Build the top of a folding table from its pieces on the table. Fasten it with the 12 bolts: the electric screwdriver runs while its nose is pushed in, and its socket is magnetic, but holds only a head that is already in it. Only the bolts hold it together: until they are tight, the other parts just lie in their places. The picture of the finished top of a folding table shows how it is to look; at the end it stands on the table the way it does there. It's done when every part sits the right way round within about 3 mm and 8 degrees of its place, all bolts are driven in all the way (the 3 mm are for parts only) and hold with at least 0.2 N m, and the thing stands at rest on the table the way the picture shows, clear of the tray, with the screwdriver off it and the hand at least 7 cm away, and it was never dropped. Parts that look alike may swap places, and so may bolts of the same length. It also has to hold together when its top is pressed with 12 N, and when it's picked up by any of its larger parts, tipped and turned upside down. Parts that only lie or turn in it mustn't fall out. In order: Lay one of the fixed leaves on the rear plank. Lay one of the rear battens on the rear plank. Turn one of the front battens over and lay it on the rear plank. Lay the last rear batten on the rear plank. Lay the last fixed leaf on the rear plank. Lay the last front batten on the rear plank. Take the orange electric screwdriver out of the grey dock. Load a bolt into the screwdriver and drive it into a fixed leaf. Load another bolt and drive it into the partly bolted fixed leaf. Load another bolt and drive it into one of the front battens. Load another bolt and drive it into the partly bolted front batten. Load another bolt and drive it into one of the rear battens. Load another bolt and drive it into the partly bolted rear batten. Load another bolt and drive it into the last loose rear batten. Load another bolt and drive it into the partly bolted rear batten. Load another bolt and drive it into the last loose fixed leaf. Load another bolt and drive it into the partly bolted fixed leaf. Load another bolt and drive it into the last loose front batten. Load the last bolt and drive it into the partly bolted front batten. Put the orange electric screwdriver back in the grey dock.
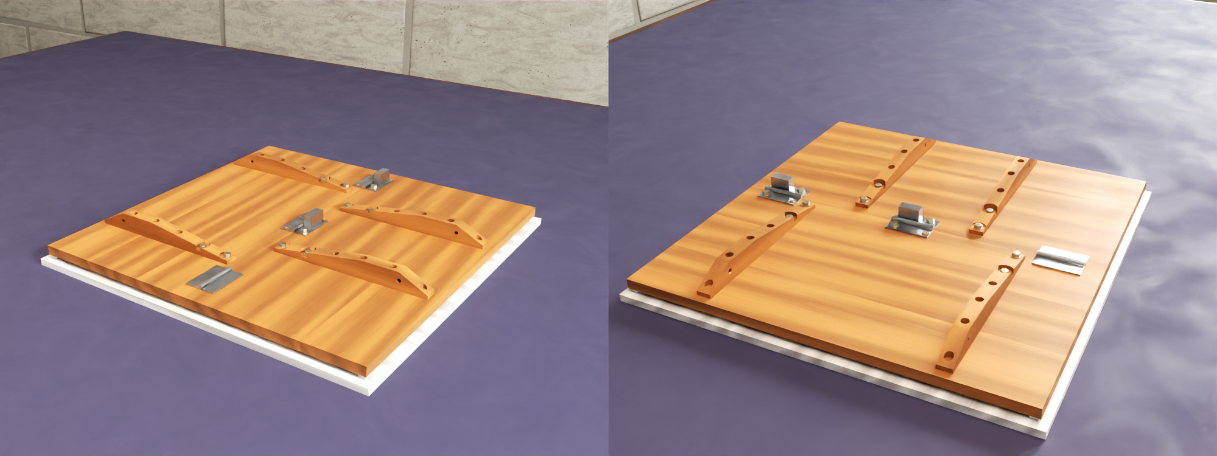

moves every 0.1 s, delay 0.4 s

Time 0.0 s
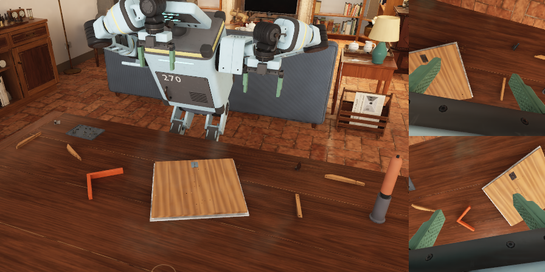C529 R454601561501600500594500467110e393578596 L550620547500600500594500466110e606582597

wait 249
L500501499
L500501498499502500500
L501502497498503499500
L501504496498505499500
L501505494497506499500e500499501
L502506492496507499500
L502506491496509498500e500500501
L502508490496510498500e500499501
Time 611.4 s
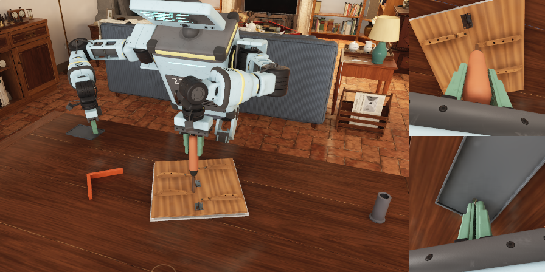C529 R373693602505600501462500592002e347616671 L489648490500600499406500534032e556600528

R506488496499494498500 L498487502500502501500
R511487492497487496500 L494479507501505502500
R516489488494480494500 L489480514502508504500
R522492483492474493500 L484487520503512505500
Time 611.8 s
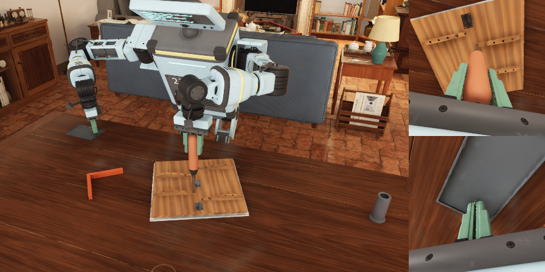C529 R373690601505600502460500592002e347615671 L489647490500600500406500534032e555599528

R526494479490470492500 L480490524503515507500
R527495478488468492500 L477492527502518508500
R527496478486468493500 L477492528502518509500
R526497478486469494500 L477493529502518509500
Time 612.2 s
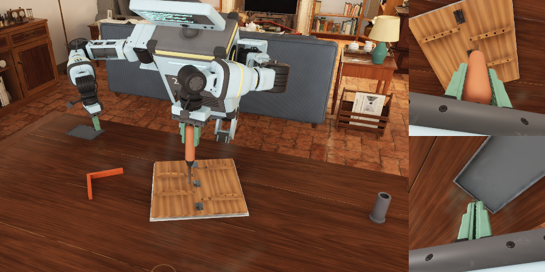C529 R379686597511599497441509580002e347616670 L485640494496600502410495543032e555597529

R526497477485469494500 L476493529501518509500
R526497476483469495500e500507484 L475494528501518509500
R525496476482470496500 L475495528500518510500
R526496475481470497500 L476495529500518511500
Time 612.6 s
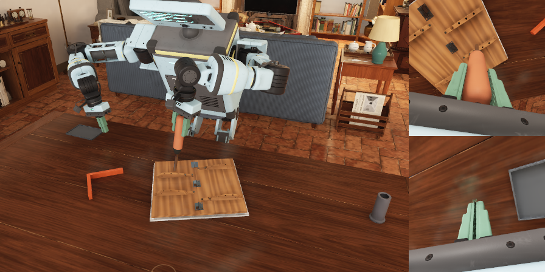C529 R391683587525596488413528540002e346619665 L476637506485599508425484564032e555598529

R526498475480471497500 L476494529499517511500e495504499
R526497474479472498500 L476495529499517511500
R526496474478473499500e504511481 L476495529498517511500
R527496473476474499500 L476496528498516511500
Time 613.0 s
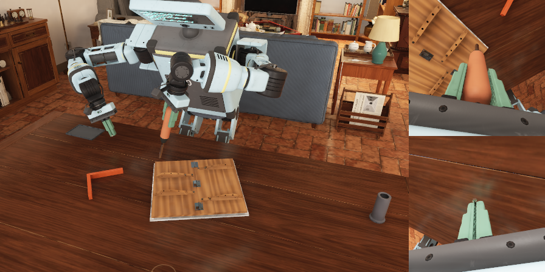C529 R403682575541588478409538481002e346625656 L463634521472595515453473584032e552601528

R527497474476475500500 L477499526498514510500
R524498477478478500500 L480504522498511508500
R519496481482483501500 L484505516499508506500
R514497487487488501500 L489508510500505503500
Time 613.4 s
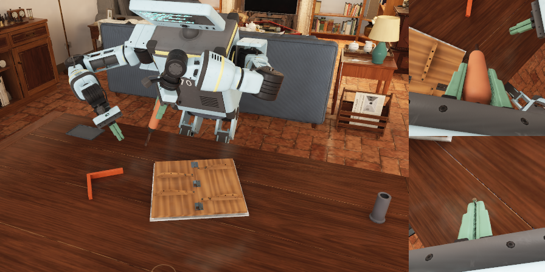C529 R413680565552580471425527440002e347629649 L454632532463591520477470593032e549602528

R508499492492493500500 L493508506
R504500497 L496507503500500501500
R501500499 L498504502
hold
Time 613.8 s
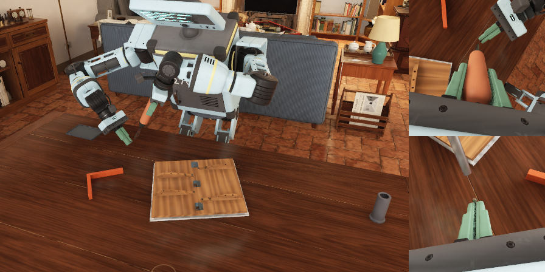C529 R423679555561571465447504415002e350635641 L446635541457587524495471595032e545606527

R500499500
hold
hold
hold
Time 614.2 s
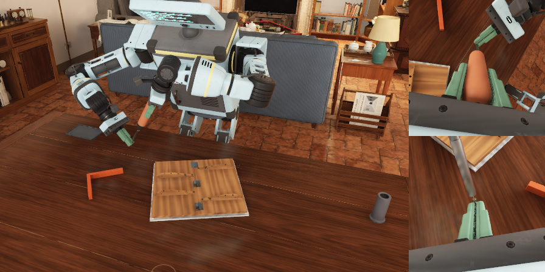C529 R424679553563569464451500413002e351637640 L444638542456586525496471596032e543608527

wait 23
L499500500
L499502500
L499503501
L498503501
L498502501
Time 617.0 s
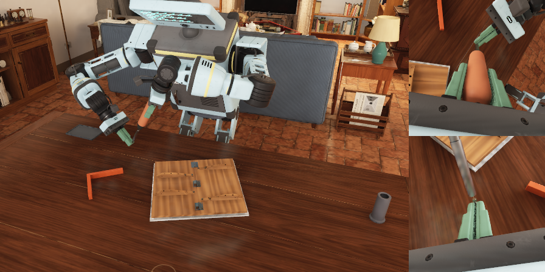C529 R424679553563569464450500413002e351637640 L444638542456586524496471596032e543608527

L499502501
L499501501501497500500
L500500500505491498500
R500499500 L500500500507487496500
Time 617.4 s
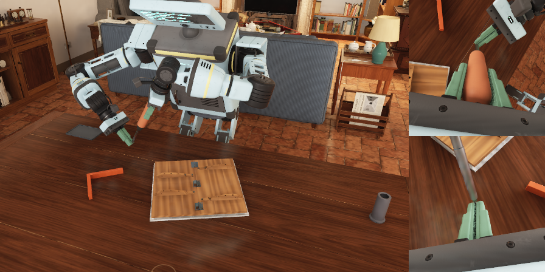C529 R424679553563569464450500413002e351637640 L444639542456586524496471596032e543609527

L500500501508485496500
L500500501508484496500
L500499500508484496500
L500499500508485496500
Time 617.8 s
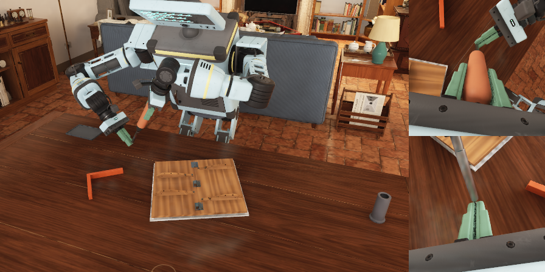C529 R424679554563569464450500413002e351637640 L443640542456586524484466592032e543609527

L500499500508484496500
L500499500508484496500
L500499500508484496500
L500499500508485496500
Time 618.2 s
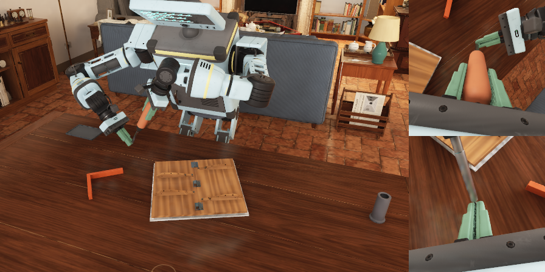C529 R424679554563569464451500413001e351637640 L443640542456586524460457581032e543608527

L500499500508485496500
L500499500508484496500
L500499500508484496500
L500499500508484496500
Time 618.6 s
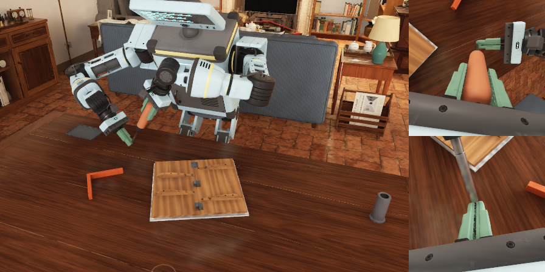C529 R424679553563569464450500413002e351637640 L443640542456587524439452563032e543607527

L500499500508484496500
L500499500506487497500
L500499500503493498500
L500499499501498500500
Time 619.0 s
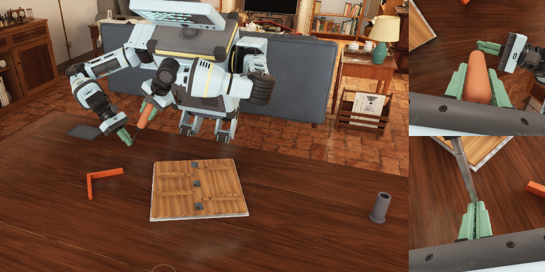C529 R424679554563569464450500413002e351637640 L443640542456587524423450540032e543606527

hold
hold
hold
hold
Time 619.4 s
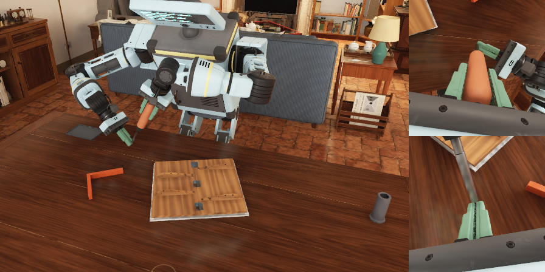C529 R424679554563569464450500413002e351637640 L443640542457587524417451527032e543605528

L500499500
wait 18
R500500500500500500515
R500501500500500500508
hold
hold
hold
R500499501 L501498500
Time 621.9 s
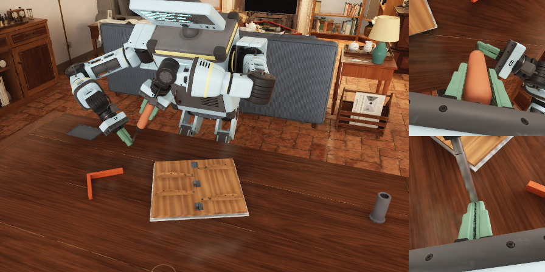C529 R424679553563569464450500413009e351637640 L443640542456587524417451527032e543606528

R499498501 L502496499
R495496503500500501500 L505493496500500499500
R490494505501500503540 L509491492499500498500
R483489509504500507540 L514490485498500497500
R477484513506500510540 L519491478498500495500e509488501
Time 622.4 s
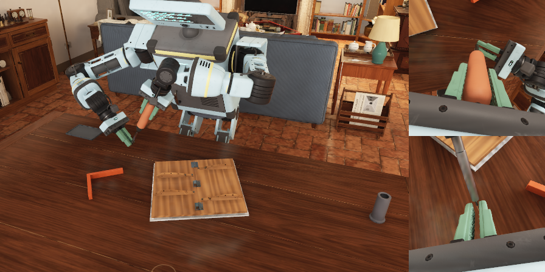C529 R424679554563569464450500413009e351637640 L443639542456587524417451527032e544605528

R471480516508500514528 L521493473497500494500
R466478519510500517500 L523496469495500493500
R464476520510500518500 L524498467495500492500
R464475521510500518500 L524497466495500492500
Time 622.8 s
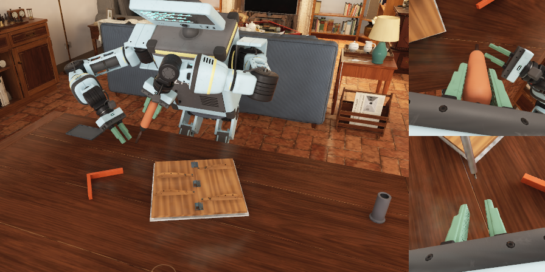C529 R417674558556576468450500413041e349631643 L449636536461590522415456528032e546602528

R464475521511500518500 L524497467495500492500
R464475520511499518500 L524498468495500492500
R465475518510500518500 L524499468495500492500
R469478517509500516500 L523499468496500492500
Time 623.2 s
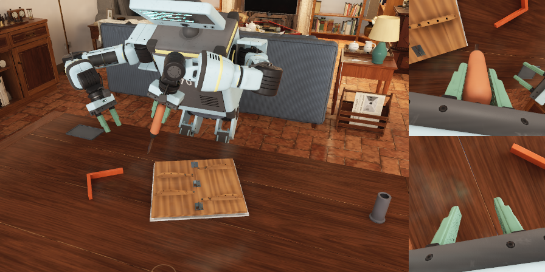C529 R401664567534592480450499413054e346622644 L459635521472595515410469531032e549598528

R476483514507500512500e499488497 L523500468496500492500
R483488510505500509500 L523501469495500492500e497494501
R491493505503500505500 L521502471495500492500
R497496502 L519502473495500493500
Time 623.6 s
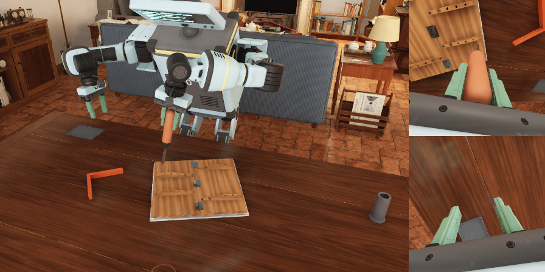C529 R386653575509599494451499413054e346616644 L470635507485598508407483533032e549595529

L515508478496500495500
L511511485498500496500
L506511493
L502508498
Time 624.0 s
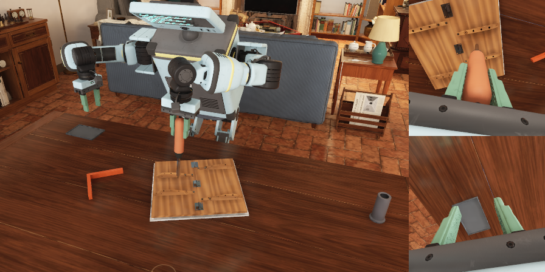C529 R382649578501600499451499413054e345614643 L479636493496600501406496534032e548594529

L500505500
hold
hold
hold
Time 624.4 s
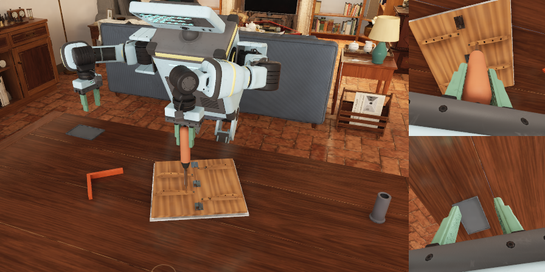C529 R382650578501600499451500413054e345614643 L482641489500600500406500534032e548596529

hold
hold
hold
hold
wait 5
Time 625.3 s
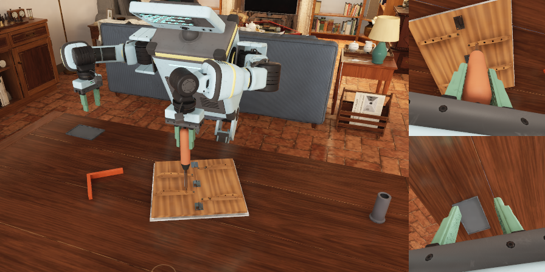C529 R382650578501600499451500413054e345614643 L482642489500600500406500534032e548596529

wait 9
L500500500
L500502500
L500504500
L501504500
L501504500
L500504500
L500503501
L500502501
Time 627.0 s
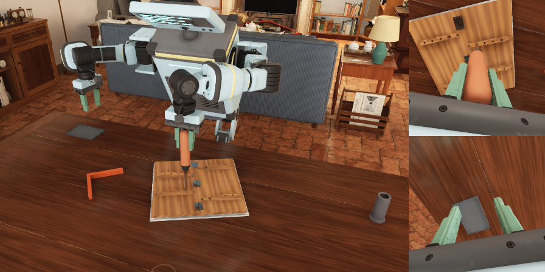C529 R382650578501600499451500413054e345614643 L482643489500600500406500534032e548597528

L500501500
hold
hold
hold
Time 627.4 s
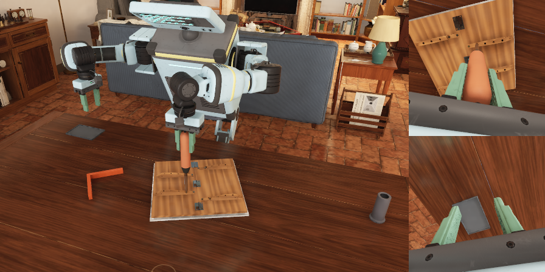C529 R382650578501600499451500413054e345614643 L482645489500600499406500534032e549598528

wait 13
L500501500
L500504500
L500506500
L500506500
L500508500
